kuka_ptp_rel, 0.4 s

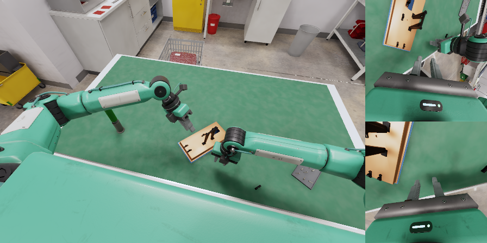R joints 58 35 -96 114 -122 78 93, 413 -96 84, -3 3 -100, -16 -99 -3, 33. L joints 55 44 -70 115 89 -68 33, 461 69 240, -15 -56 -81, -44 -70 57, 24. Torso joints 751. Base. Camera 126 18 771, 56 13 -82, 23 -97 0

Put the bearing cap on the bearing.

R: PTP_REL {A1 1.86, A2 12.33, A3 -6.55, A4 6.12, A5 -3.04, A6 -7.06, A7 -27.15}
R: GRIP(42.3)
L: PTP_REL {A1 -0.64, A2 -4.96, A3 0.79, A4 -3.12, A5 2.76, A6 4.12, A7 10.97}
SET_torso({t1 2.7})
